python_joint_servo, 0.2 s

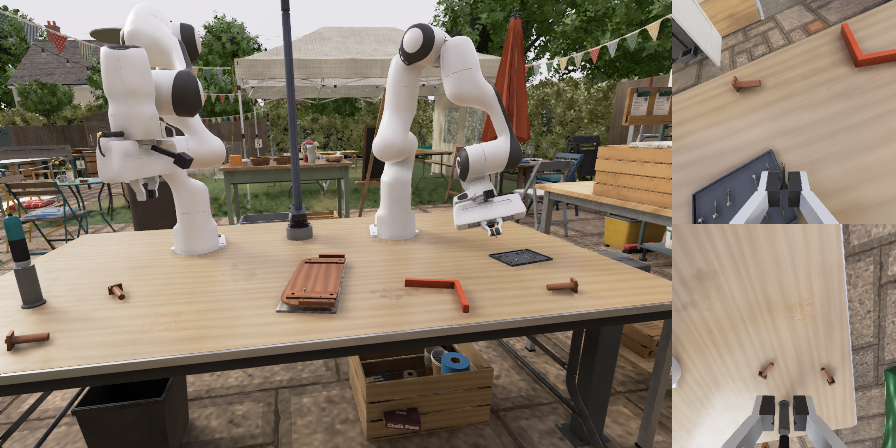R joints 24 -11 -20 140 -5 50 -66, 519 -329 271, 0 0 -100, 96 -28 0, 15. L joints -52 6 13 160 124 41 -3, 392 553 92, 77 -9 -63, -30 -93 -23, 6. Camera 1301 -38 380, -96 13 -25, 14 99 -3
right.servo_j([0.419, -0.193, -0.348, 2.445, -0.084, 0.878, -1.157])
right.gripper.move(0.015)
left.servo_j([-0.907, 0.101, 0.220, 2.791, 2.156, 0.716, -0.046])
left.gripper.move(0.006)

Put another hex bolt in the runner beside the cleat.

left.servo_j([-0.859, 0.054, 0.251, 2.816, 2.085, 0.736, -0.196])
left.gripper.move(0.000)
